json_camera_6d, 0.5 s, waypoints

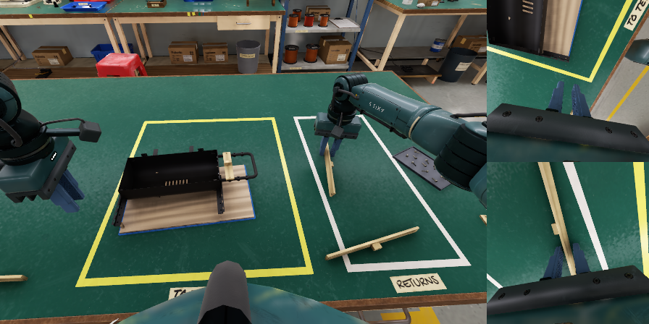R 253 -32 710, -1 70 71, -99 -12 10, 21. L -307 69 425, 0 71 71, 14 70 -70, 17. Base. Camera 497, 0 -71 -71
{"right": {"position": [0.253, -0.032, 0.710], "rotation": [-0.155, 0.700, -0.697, -0.988, -0.116, 0.103], "gripper": 0.021}, "left": {"position": [-0.307, 0.069, 0.425], "rotation": [0.990, -0.102, 0.100, 0.143, 0.700, -0.699], "gripper": 0.017}, "base": [0.000, 0.000, 0.000]}

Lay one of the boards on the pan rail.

{"right": {"position": [0.253, -0.032, 0.710], "rotation": [-0.155, 0.700, -0.697, -0.988, -0.116, 0.103], "gripper": 0.000}, "left": {"position": [-0.307, 0.069, 0.425], "rotation": [0.990, -0.102, 0.101, 0.143, 0.699, -0.700], "gripper": 0.017}, "base": [0.000, 0.000, 0.000]}
